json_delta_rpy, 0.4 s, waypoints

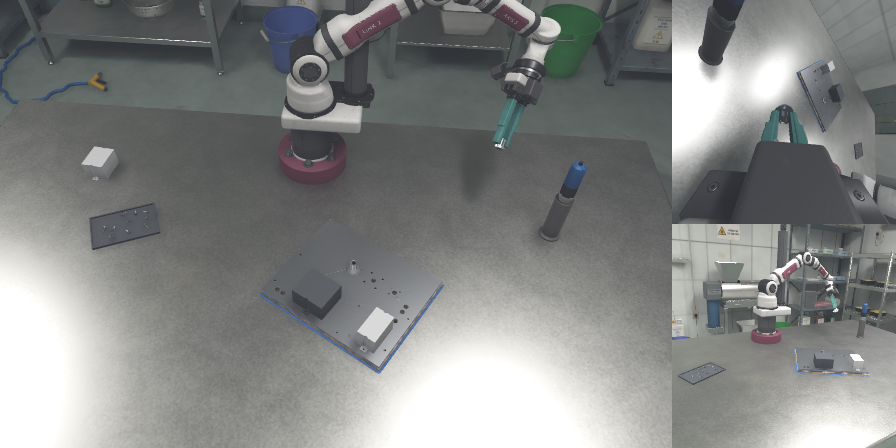R 70 430 169, 71 -28 -64, 25 -75 61, 14. Camera 1034 167 965, -65 -7 -76, -10 99 0

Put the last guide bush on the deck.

{"arm": {"position": {"x": 24.6, "y": 1.0, "z": 49.0}, "rotation": {"roll": -13.5, "pitch": -14.0, "yaw": 12.3}, "grip": 0.01}}
